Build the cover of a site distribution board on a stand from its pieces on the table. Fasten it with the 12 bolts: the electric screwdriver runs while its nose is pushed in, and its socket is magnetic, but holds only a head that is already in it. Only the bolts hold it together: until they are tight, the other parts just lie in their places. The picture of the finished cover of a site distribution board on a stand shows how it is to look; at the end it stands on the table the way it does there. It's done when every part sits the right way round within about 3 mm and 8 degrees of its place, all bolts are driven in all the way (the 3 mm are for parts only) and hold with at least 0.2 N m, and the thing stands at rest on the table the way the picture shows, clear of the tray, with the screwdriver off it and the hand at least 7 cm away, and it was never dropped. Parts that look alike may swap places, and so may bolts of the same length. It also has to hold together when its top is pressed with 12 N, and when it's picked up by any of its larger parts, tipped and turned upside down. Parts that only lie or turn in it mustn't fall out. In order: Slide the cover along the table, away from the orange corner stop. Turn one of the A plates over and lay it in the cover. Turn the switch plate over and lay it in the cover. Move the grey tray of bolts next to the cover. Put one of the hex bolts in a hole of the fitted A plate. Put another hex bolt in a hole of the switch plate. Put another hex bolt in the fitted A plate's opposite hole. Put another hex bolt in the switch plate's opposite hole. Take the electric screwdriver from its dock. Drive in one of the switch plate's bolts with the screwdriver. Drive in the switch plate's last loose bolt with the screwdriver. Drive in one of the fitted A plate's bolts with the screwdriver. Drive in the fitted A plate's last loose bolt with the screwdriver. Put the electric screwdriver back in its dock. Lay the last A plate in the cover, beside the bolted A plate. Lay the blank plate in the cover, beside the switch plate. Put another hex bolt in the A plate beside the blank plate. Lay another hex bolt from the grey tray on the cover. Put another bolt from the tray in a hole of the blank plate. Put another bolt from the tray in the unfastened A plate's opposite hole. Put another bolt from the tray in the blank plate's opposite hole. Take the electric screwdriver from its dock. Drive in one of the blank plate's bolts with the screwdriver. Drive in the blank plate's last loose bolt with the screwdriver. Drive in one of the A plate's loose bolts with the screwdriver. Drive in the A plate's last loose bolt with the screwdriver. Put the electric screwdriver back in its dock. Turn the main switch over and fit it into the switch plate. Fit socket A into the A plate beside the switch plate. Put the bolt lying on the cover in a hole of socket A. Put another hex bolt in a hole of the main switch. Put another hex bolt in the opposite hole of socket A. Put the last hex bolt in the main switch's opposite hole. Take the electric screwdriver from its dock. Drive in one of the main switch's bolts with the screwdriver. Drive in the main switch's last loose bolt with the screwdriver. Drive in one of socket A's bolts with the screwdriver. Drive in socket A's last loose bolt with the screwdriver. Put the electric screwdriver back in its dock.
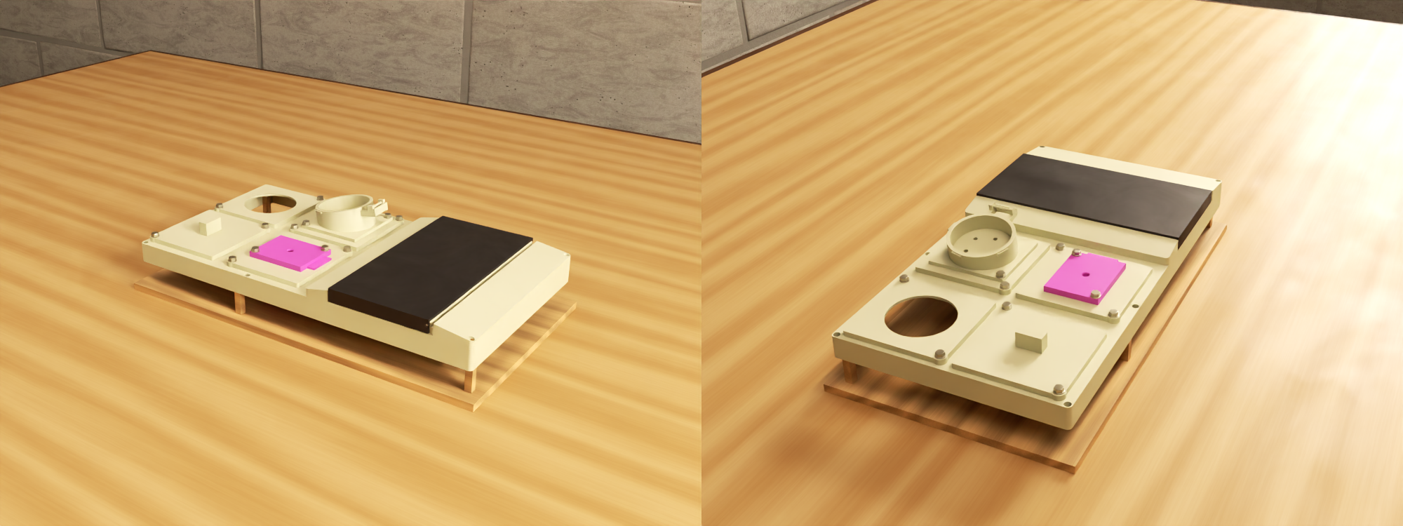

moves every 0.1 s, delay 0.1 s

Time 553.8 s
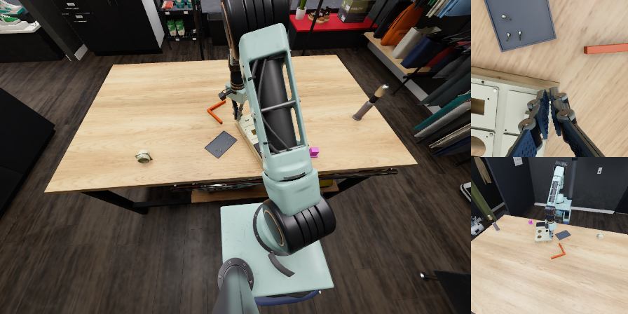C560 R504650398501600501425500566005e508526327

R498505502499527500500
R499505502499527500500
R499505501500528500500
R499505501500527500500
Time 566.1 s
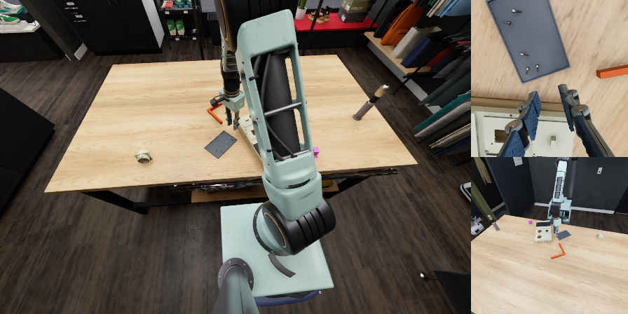C560 R497648382501600501425500566031e507518318

R492507483499465500500
R492506482500464500500
R492505482500464500500
R493505483499465500500
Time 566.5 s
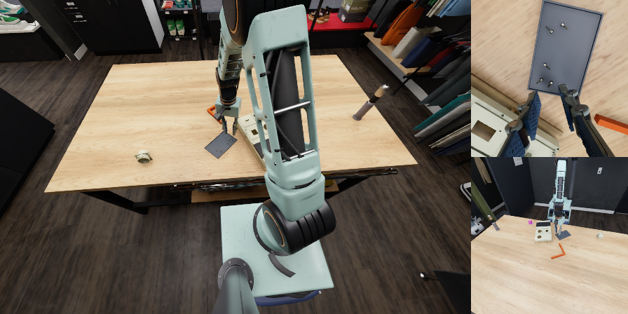C560 R494651376501600501403501524031e509516317

R493506484499465500500
R494508485500469500500
R496510489500477501500
R498512493499486501500
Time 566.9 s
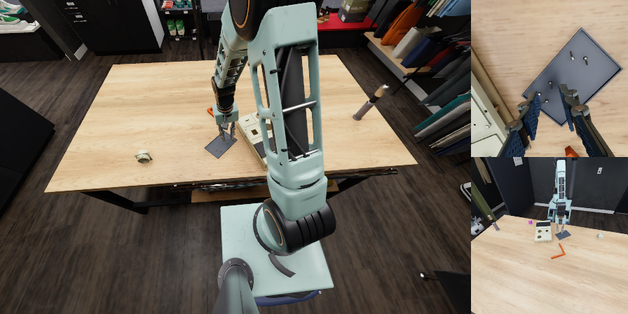C560 R491654368501600501404501473031e512515316

R499510497499493500500
R499507498
hold
hold
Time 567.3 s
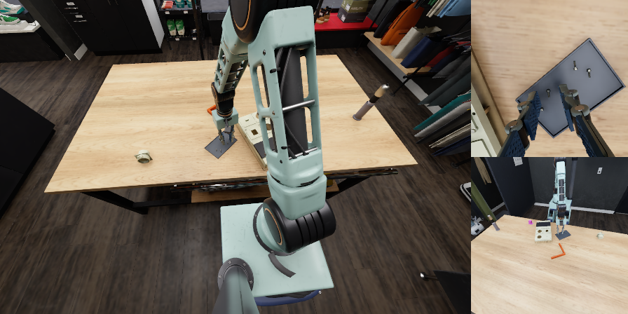C560 R490658366500600500409500459031e512517319

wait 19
R500501501500500500490
R500502501
R500503501500500500480
R500504500
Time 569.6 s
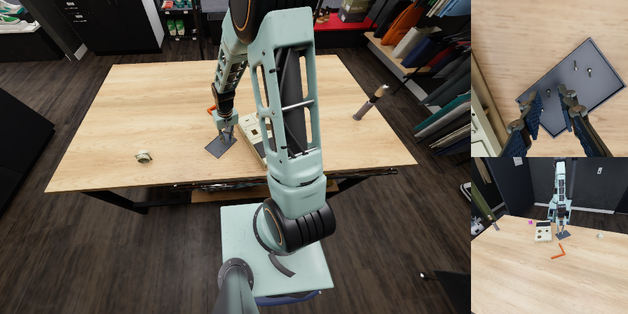C560 R490658366500600500408500460027e512517319

R500504500
R500503500
R500503500
R500504500
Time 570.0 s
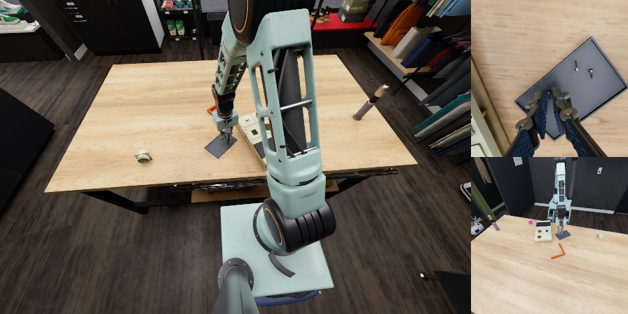C560 R490660366500600500408500460011e512518320

R500504500
R500504500
R500503500501501500500
R500500500500500500500
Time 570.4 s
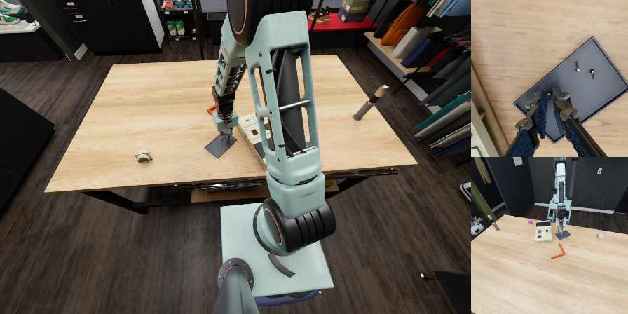C560 R490662367500600500408500460011e511519321

hold
hold
hold
hold
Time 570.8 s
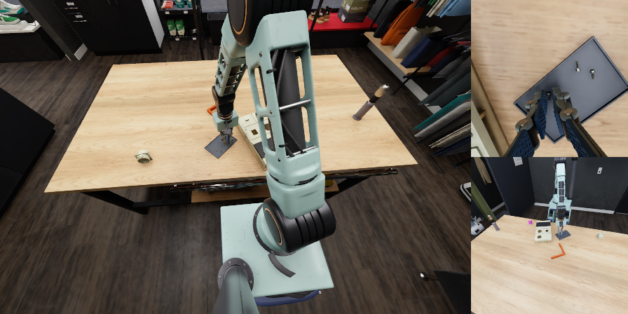C560 R490661367500600500408500460011e512519321

hold
hold
R500500500500501500496
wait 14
R500498500
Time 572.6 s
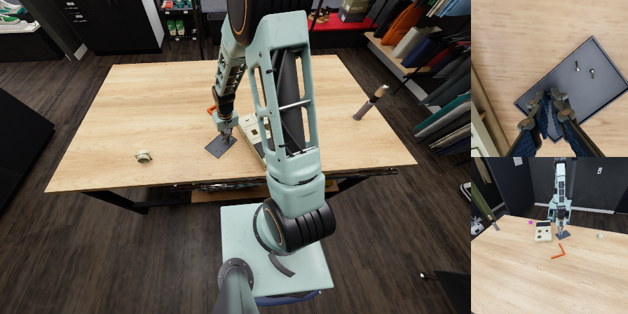C560 R490661367500600500408500461007e511519321

R501495500
R503487500500498500500
R506479500500497500500
R512470499500495500500
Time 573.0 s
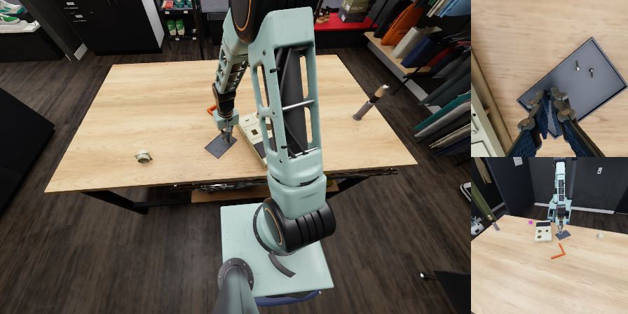C560 R491657366500600500409500459007e513517319

R518466498500492500500
R524466498500490500500
R529469498500488500500
R533477497500487500500
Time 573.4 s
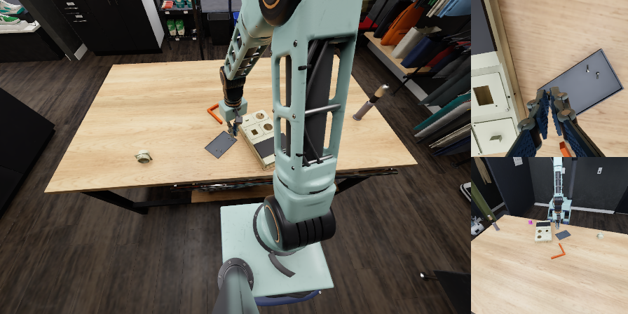C560 R500643366500600501415500448007e520509310

R536485496499485500500
R538493496499483499500
R539498496500482499500
R541500495500482500500
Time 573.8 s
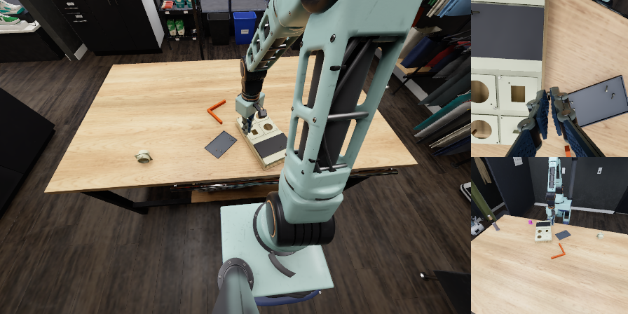C560 R516637364500600501430500429007e529505304

R542502495500482500500
R540507496500483499500
R535511496500484499500
R533515496499485499500
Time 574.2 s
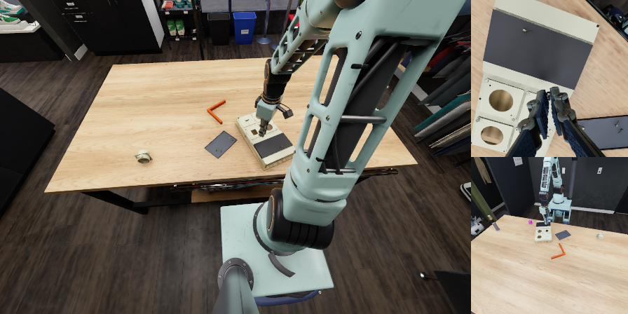C560 R533639362499600501451500413007e537504302

R533517497500486500500
R526515498500489500500
R517510498500493499500
R509506499500496499500
